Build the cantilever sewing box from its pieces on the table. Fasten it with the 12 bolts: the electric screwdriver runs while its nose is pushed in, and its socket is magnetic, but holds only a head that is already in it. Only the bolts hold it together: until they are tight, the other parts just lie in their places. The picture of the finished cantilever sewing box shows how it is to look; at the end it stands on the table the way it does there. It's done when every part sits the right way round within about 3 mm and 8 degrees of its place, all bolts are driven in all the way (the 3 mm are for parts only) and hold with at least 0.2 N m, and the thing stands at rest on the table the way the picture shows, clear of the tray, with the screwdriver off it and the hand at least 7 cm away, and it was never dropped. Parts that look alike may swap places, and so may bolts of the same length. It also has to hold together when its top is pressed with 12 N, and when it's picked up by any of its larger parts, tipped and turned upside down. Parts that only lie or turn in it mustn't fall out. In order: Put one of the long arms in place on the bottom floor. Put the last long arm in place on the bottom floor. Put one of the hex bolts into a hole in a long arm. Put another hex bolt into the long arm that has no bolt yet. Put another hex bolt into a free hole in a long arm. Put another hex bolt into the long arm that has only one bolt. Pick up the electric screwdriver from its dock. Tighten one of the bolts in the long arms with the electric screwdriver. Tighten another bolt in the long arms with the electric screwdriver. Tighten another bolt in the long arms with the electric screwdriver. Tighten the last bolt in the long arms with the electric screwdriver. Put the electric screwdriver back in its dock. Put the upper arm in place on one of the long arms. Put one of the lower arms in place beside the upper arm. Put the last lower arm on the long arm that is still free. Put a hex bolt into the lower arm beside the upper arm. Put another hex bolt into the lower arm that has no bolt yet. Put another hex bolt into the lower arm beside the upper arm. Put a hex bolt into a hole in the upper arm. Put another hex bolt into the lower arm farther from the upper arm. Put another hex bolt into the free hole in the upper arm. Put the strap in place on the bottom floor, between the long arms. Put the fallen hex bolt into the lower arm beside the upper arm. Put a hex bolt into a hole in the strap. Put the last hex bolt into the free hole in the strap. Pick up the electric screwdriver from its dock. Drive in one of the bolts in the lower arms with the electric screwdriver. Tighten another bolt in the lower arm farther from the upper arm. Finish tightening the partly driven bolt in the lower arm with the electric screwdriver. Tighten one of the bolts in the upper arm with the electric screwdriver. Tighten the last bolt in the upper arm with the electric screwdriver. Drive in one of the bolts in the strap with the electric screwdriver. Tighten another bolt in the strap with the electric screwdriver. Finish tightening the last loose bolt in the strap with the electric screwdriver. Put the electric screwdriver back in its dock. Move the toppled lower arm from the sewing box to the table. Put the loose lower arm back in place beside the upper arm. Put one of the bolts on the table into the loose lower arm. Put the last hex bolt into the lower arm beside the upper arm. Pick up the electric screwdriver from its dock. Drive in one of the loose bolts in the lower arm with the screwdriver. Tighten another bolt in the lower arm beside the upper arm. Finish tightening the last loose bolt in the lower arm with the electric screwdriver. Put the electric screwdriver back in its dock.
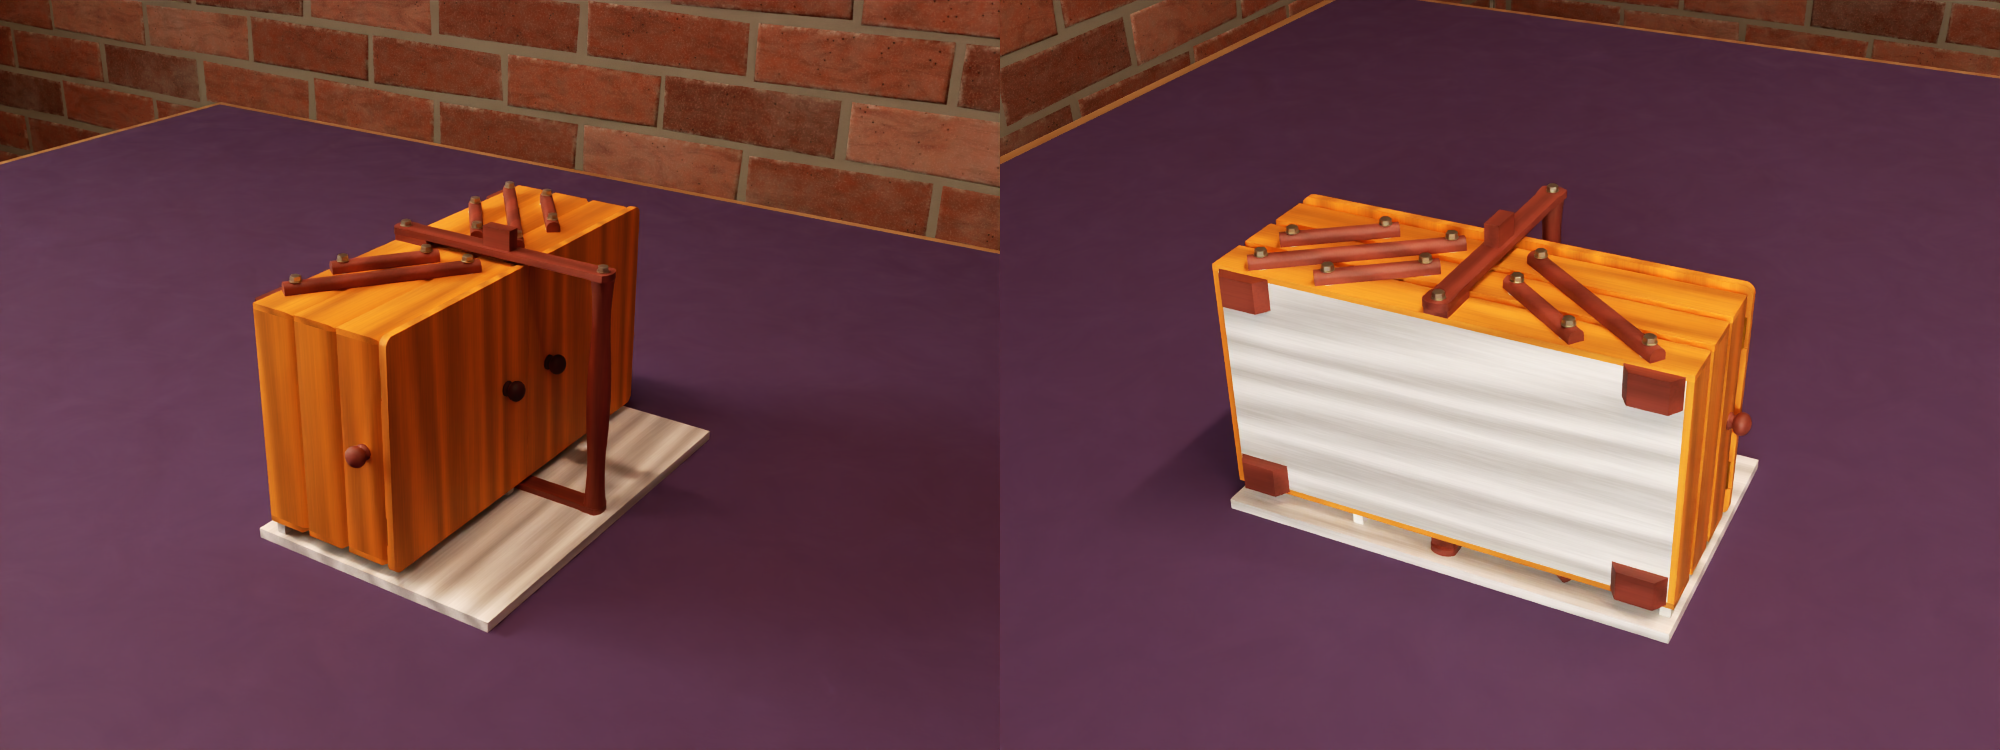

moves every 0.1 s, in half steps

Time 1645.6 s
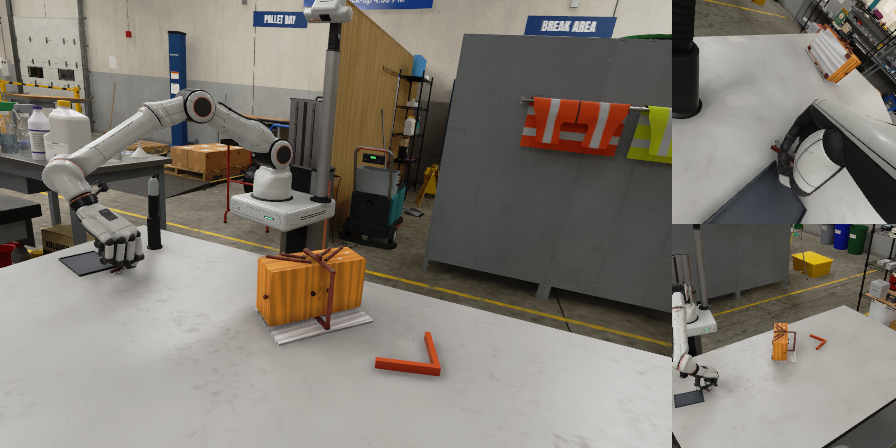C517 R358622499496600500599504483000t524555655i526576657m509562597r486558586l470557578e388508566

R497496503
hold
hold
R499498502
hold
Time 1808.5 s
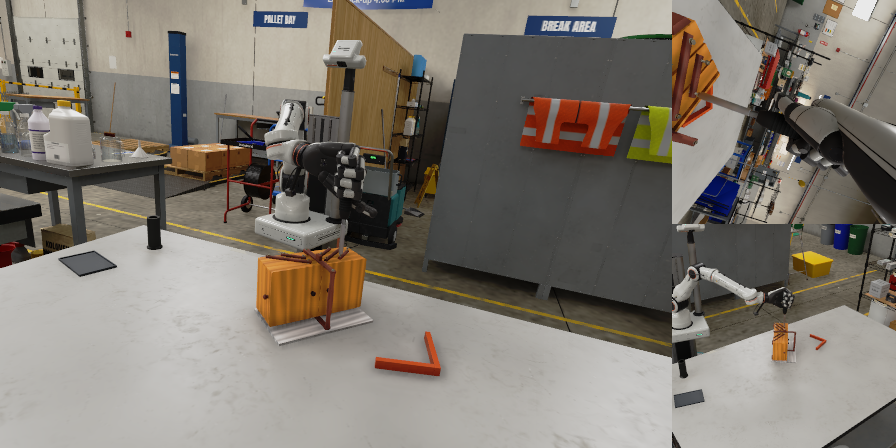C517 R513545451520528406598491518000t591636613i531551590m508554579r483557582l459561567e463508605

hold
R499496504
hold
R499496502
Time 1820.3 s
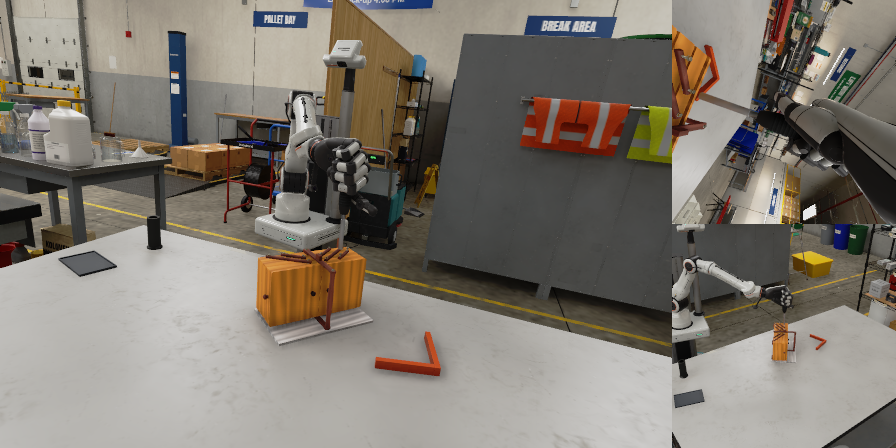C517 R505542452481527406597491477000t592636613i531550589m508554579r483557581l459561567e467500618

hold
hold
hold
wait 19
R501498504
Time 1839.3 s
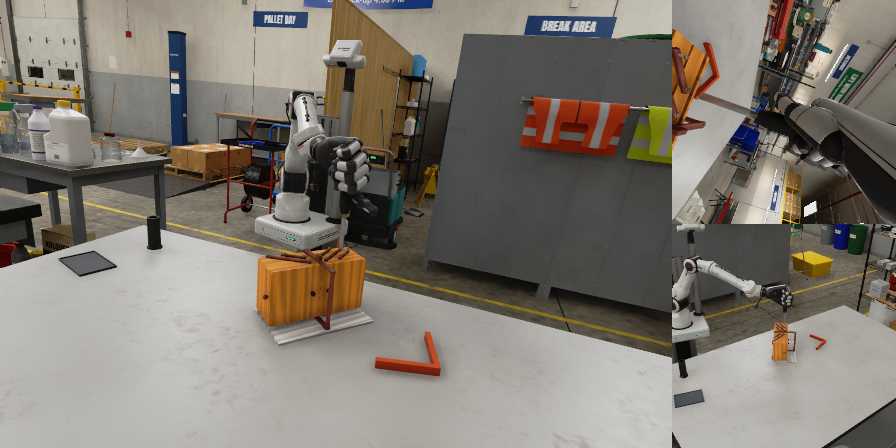C517 R505541451480527406597491477000t592636613i531550589m508554578r483557581l459561567e468500618

R504488509500482500500
R504486516501470498500
R507490520502464499500
R511496521502462499500
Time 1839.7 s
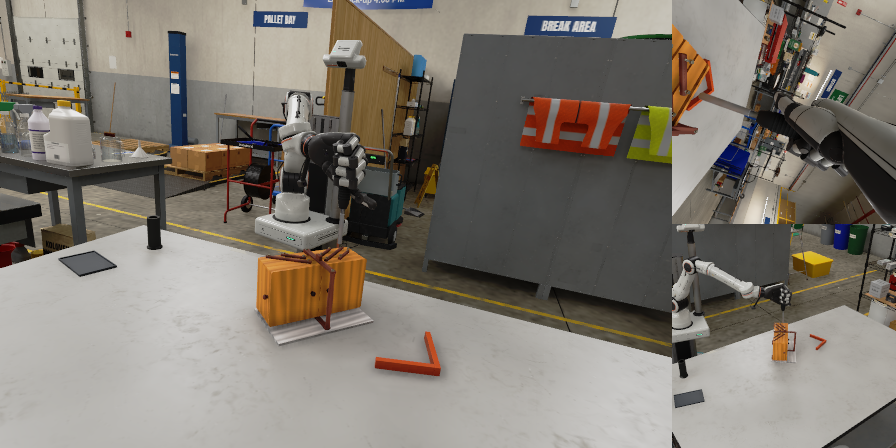C517 R508539454498526404599491495000t592636613i531550589m508554578r483557581l459561567e465501616

R516500525502462499500
R520506528502466501500
R527506530502480501500
R532508529
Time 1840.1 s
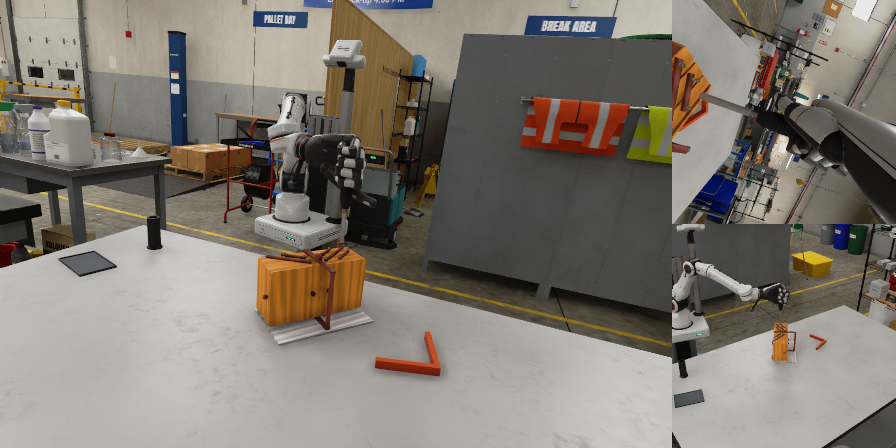C517 R514541460519527406598491517000t592636613i531550589m508554578r483557581l459561567e462502614

R526504525
R516502519
hold
hold
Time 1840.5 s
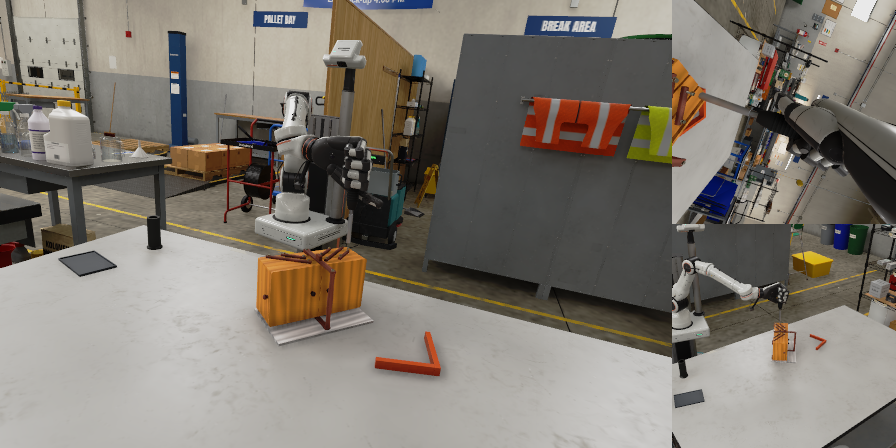C517 R517542462519527406598491517000t592636613i531550589m508554578r483557581l459561567e464501616

R499498502502498501500
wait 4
R499496504
hold
hold
R499496504
hold
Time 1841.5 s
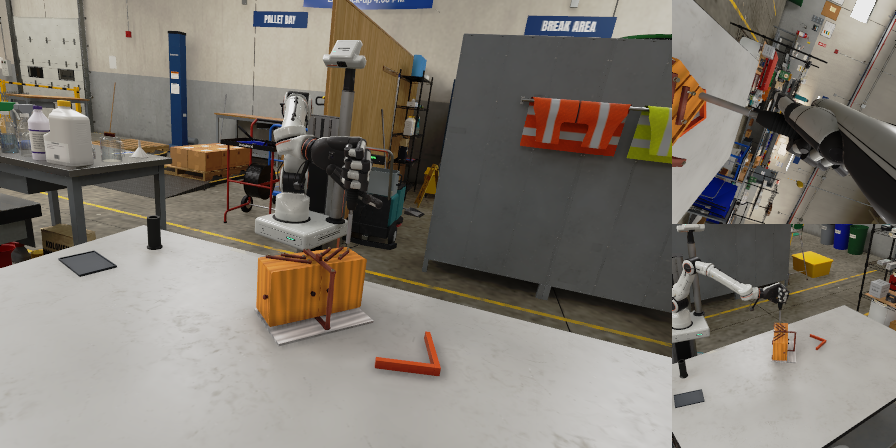C517 R517542462520527406598491518000t592636613i531550589m508554578r483557581l459561567e464501616

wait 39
R499498504
R499502502
R502504501
R502504501
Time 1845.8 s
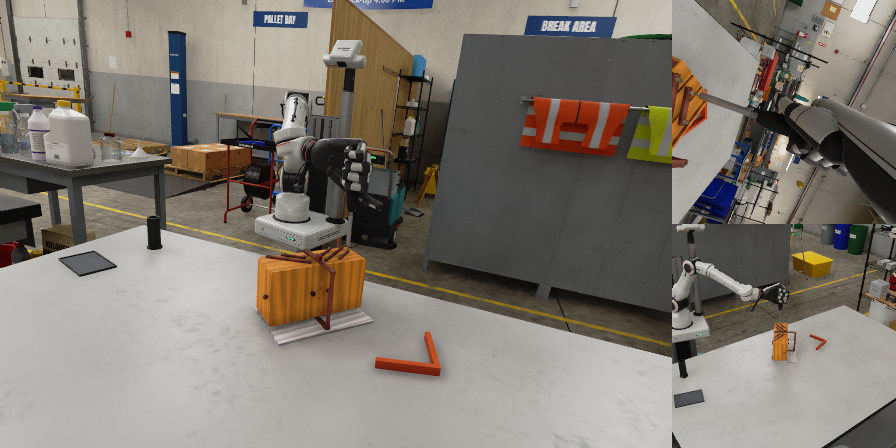C517 R518543462520527406598491518000t592636613i531550589m508554578r483557581l459561567e464501615

R502504501
R501504502
R501502502
R499500502
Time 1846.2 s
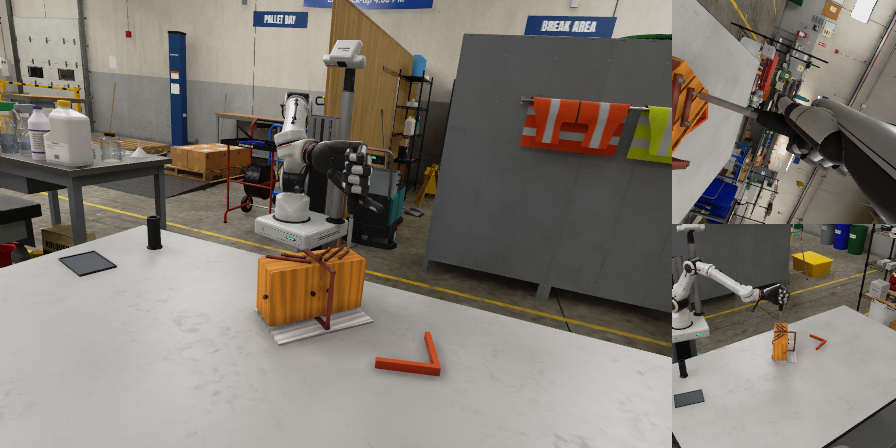C517 R518544462520527406598491518000t592636613i531550589m508554578r483557581l459561567e464502615

hold
R499498504
hold
R499500504
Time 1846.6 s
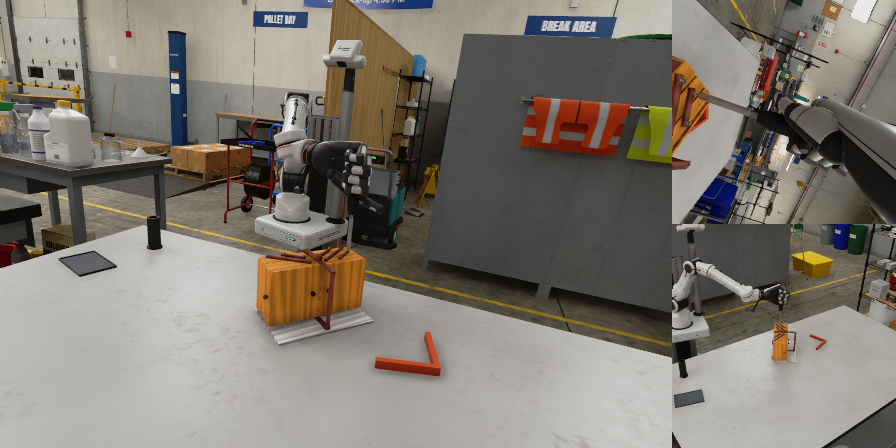C517 R518544462520527406598491518000t592636613i531550589m508554578r483557581l459561567e464502614

hold
hold
hold
hold
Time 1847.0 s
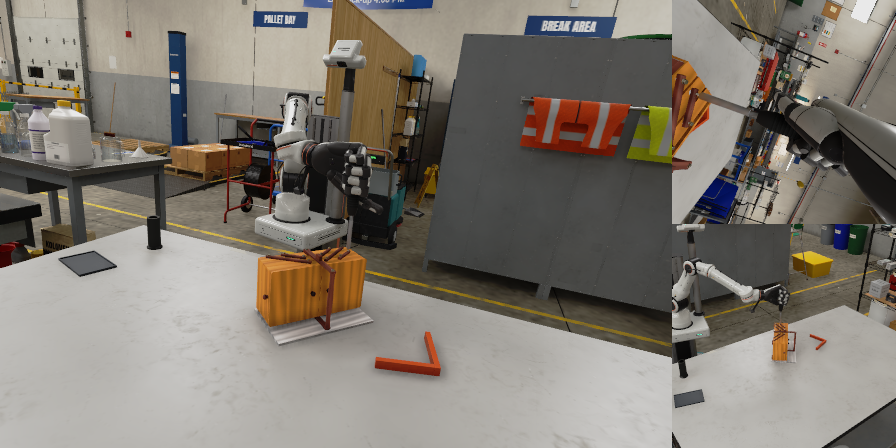C517 R518545461520527406598491518000t592636613i531550589m508554578r483557581l459561567e464502614

hold
hold
hold
hold
hold
R499498504
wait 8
R499498504
hold
hold
hold
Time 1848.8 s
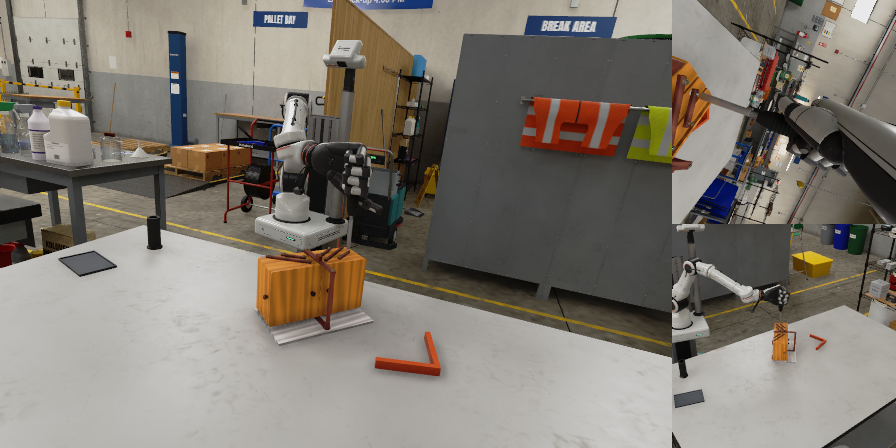C517 R518545462520527406598491518000t592636613i531550589m508554578r483557581l459561567e464502614

hold
hold
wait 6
R499498504
hold
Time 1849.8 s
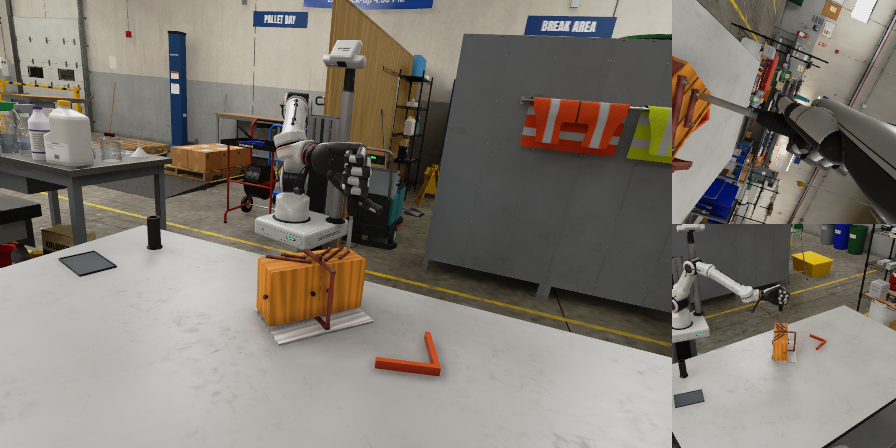C517 R518545462520527406598491518000t592636613i531550589m508554578r483557581l459561567e464502614

hold
hold
R497496503500504500500
R493490502500514500500
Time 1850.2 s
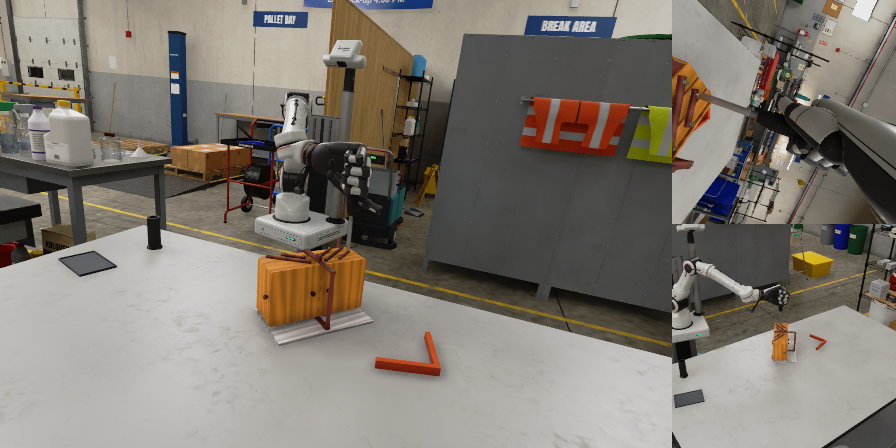C517 R518545462519528406598491517000t592636613i531550589m508554578r483557581l459561567e464502615

R489484503500522500500
R486482505498528499500
R485486509500530500500
R483488508500532500500
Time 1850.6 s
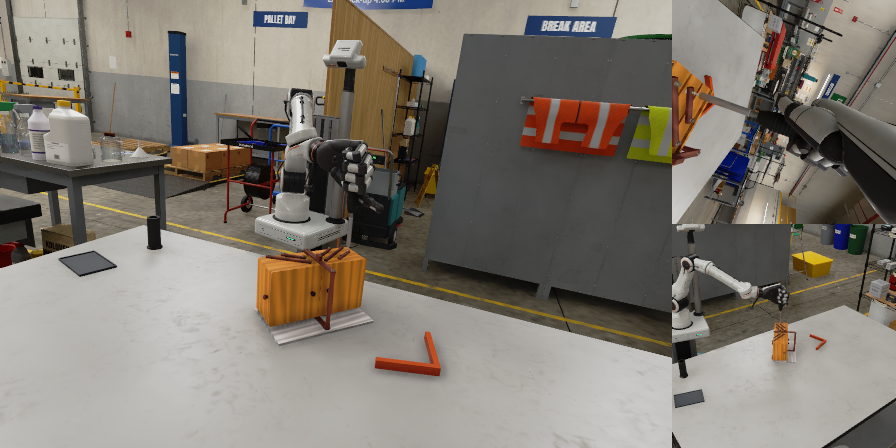C517 R513543462498527404599490495000t592636613i531550589m508554578r483557581l459561567e466498621

R485486509500532500500
R487488509501530502500
R491490510501522502500
Rr499502497
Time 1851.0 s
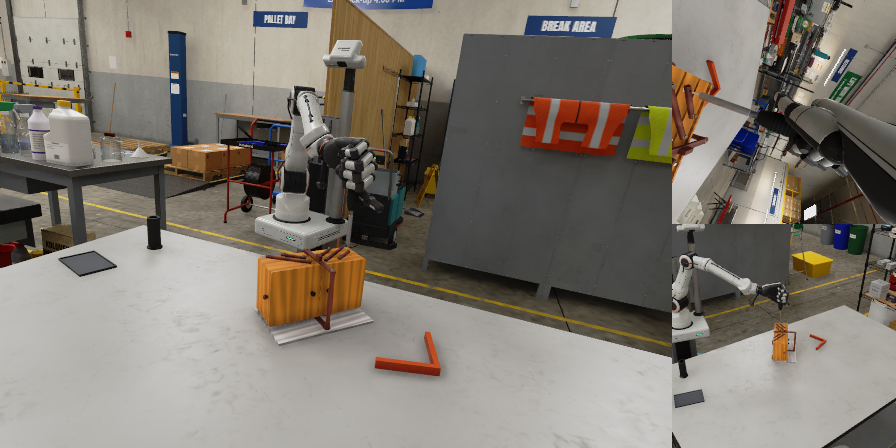C517 R510542463480527406597491477000t592636613i531550589m508554578r483557581l459561567e468496626

R497494505500504500500
hold
Rr500502497
hold
hold
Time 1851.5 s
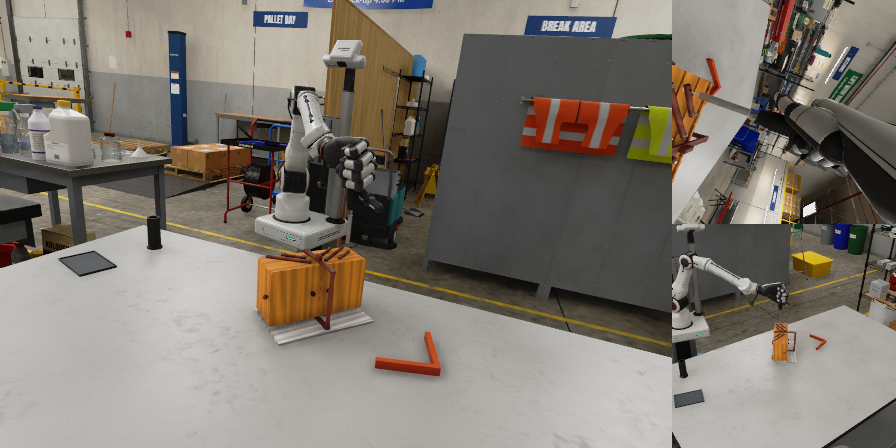C517 R510542463479527406597492476000t592636613i531550589m508554578r483556580l459561567e468496627

hold
hold
R501498504501500498500
hold
hold
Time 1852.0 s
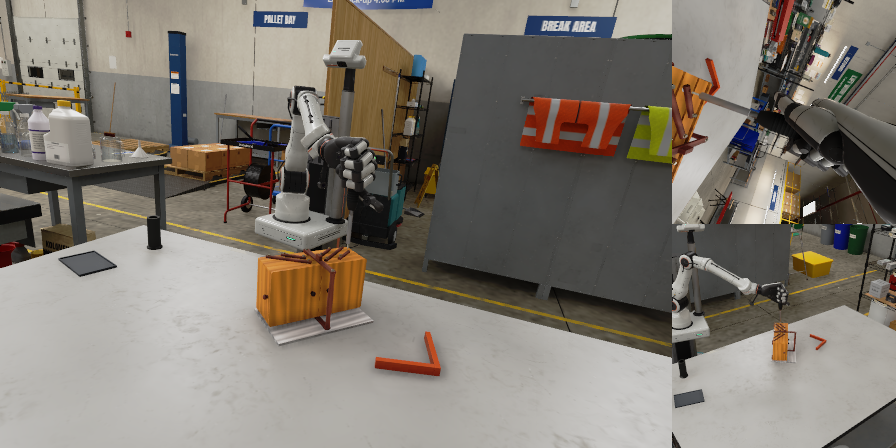C517 R510542463479527406597491476000t592636613i531550589m508554578r483556580l459561567e468496627

hold
hold
hold
hold
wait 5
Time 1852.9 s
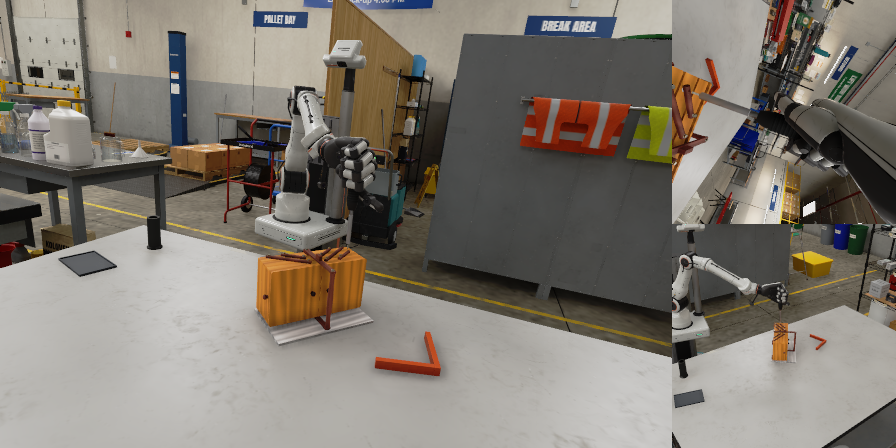C517 R510542463479527406597491476000t592636613i531550589m508554578r483556580l459561567e468496627

hold
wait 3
R501498502
R501500502
R501502502
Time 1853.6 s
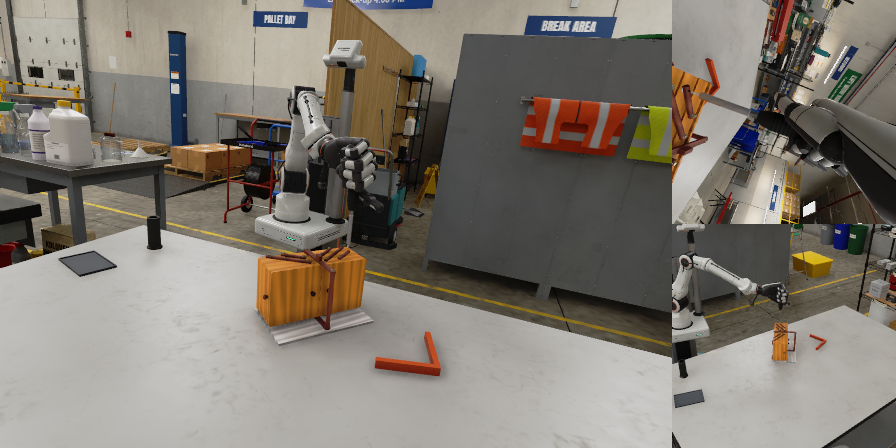C517 R510542463479527406597491476000t592636613i531550589m508554578r483556580l459561567e468496627

R501502502
R503502503
R503502503
hold
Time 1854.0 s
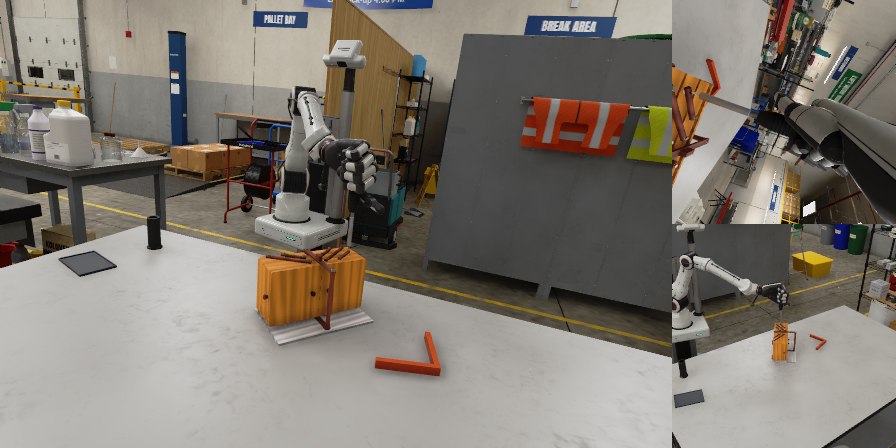C517 R510543462479527406597491476000t592636613i531550589m508554578r483556580l459561567e468496626

R499500504
hold
R499498502
hold
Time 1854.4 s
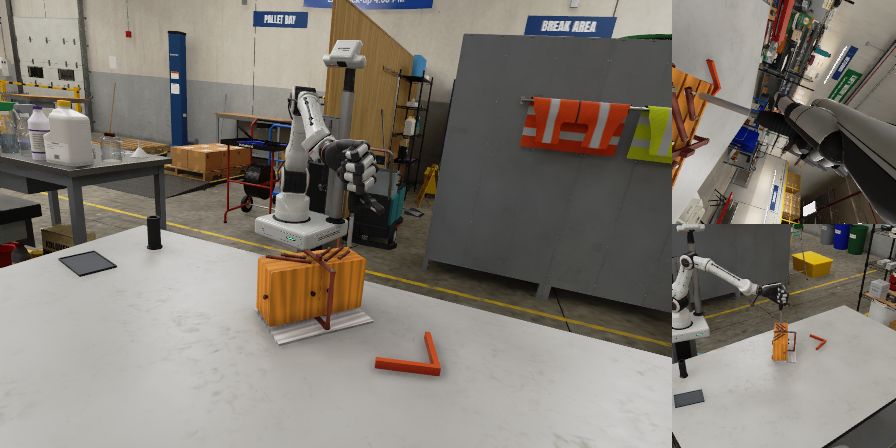C517 R511543462479527406597491476000t592636613i531550589m508554578r483556580l459561567e468496626

R502500501
hold
hold
hold
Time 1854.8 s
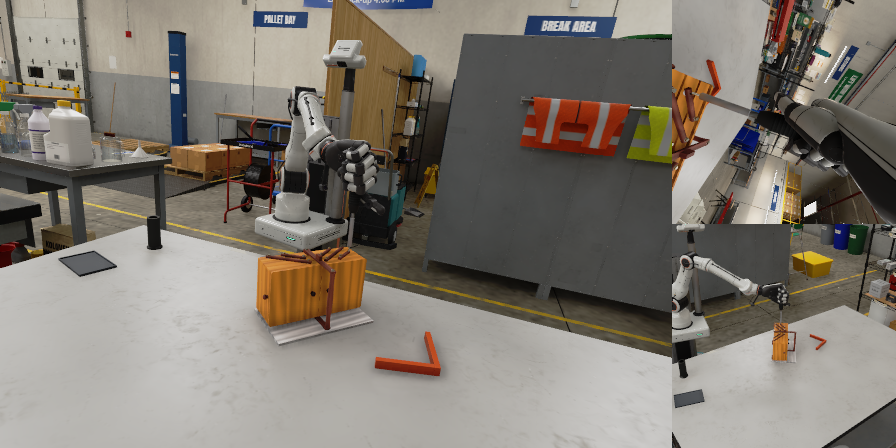C517 R511544462479527406597491476000t592636613i531550589m508554578r483556580l459561567e468496626

hold
R497500503r500502497
R497500503500500500500
hold
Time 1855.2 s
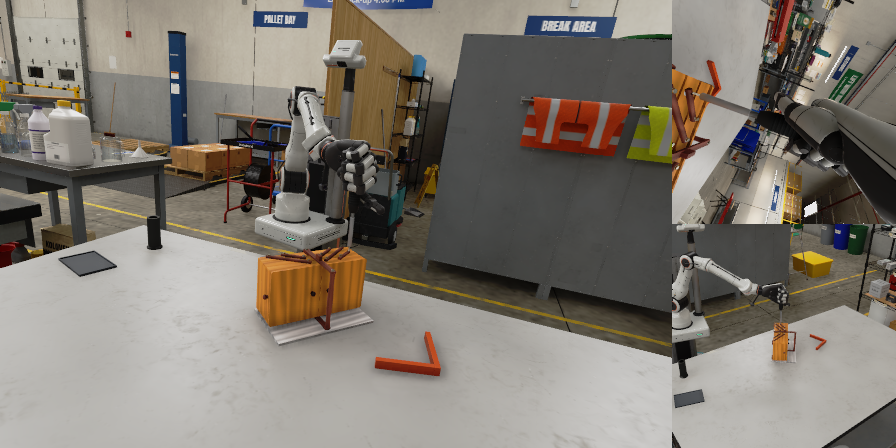C517 R511544462480528406597491476000t592636613i531550589m508554578r483556580l459561567e468496626

hold
hold
hold
R499496502
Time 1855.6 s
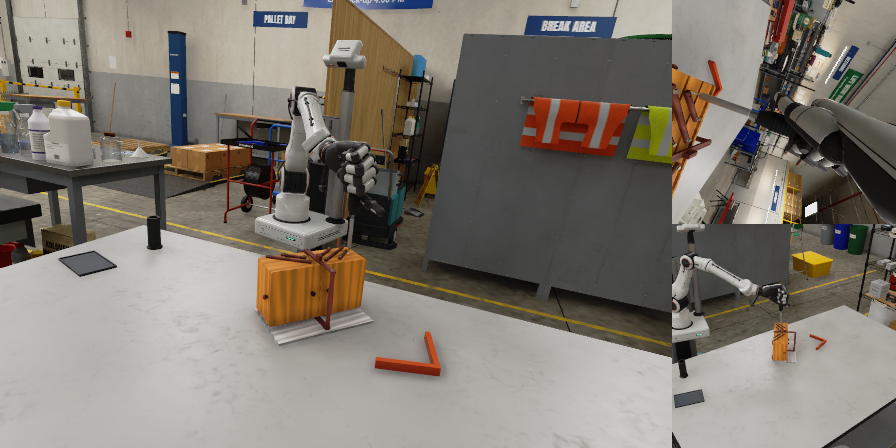C517 R511544462479527406597491476000t592636613i531550589m508554578r483556580l459561567e468496626

hold
hold
R499494504
R498492506
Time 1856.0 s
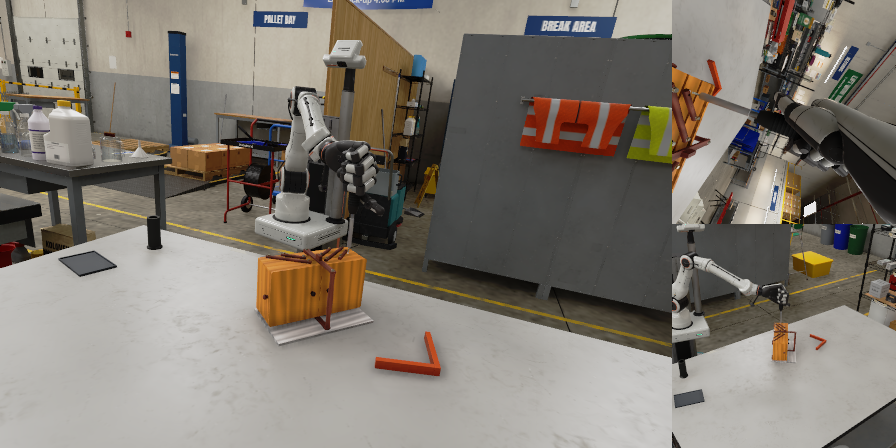C517 R511544462479527406597491476000t592636613i531550589m508554578r483556580l459561567e468496626

R500492506
hold
hold
R499500502
hold
